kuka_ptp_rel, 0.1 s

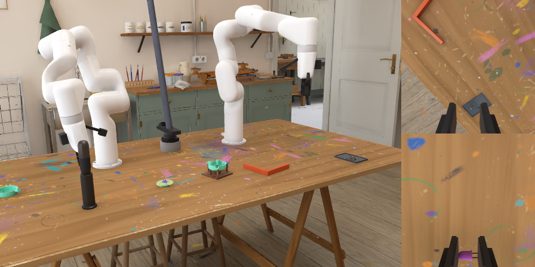R joints 11 -31 -49 158 -22 52 -110, 298 -476 107, -3 14 -99, 100 4 -2, 23. L joints -43 -10 31 113 6 76 -139, 489 398 309, 0 0 -100, -82 58 0, 28. Camera 1656 -730 516, -85 46 -24, 48 88 -3

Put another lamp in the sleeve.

R: PTP_REL {A1 2.11, A2 -0.58, A3 1.63, A4 0.96, A5 2.07, A6 0.46, A7 1.25}
R: GRIP(20.1)
